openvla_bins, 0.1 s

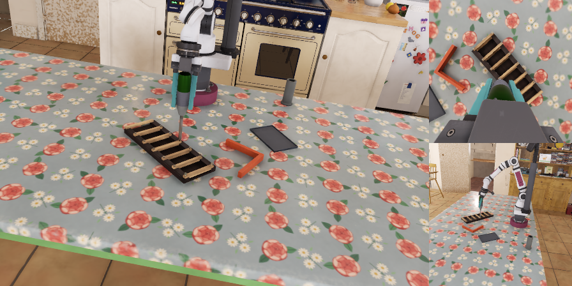R -92 -111 1126, -13 95 29, -99 -14 1, 37. Camera 644, 12 -85 -51

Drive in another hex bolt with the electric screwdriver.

128 128 128 128 128 128 1
